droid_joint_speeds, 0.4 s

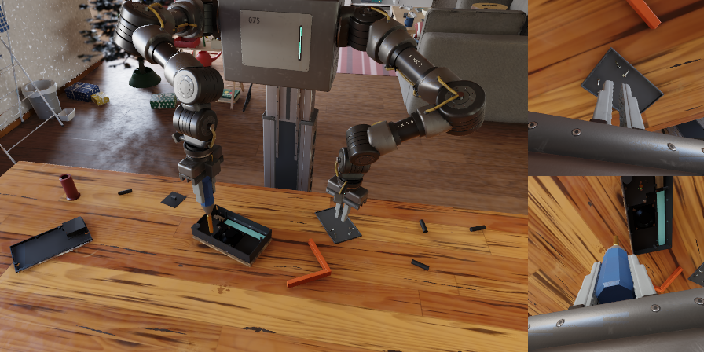R joints 103 2 -115 75 -70 19 89, 581 -61 275, -1 -1 -100, -97 26 0, 34. L joints 76 44 -114 120 -62 -24 -46, 372 275 89, 0 -5 -100, -45 -89 4, 11. Torso joints 827. Base. Camera 1221 291 892, -75 -23 -62, -28 96 -2

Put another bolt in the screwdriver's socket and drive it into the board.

[0.00, 0.01, 0.00, 0.00, 0.00, 0.00, 0.00, 1.00, -0.21, 0.08, -0.04, -0.18, 0.16, -0.13, -0.21, 0.90, 0.000, 0.000, 0.000, 0.000]
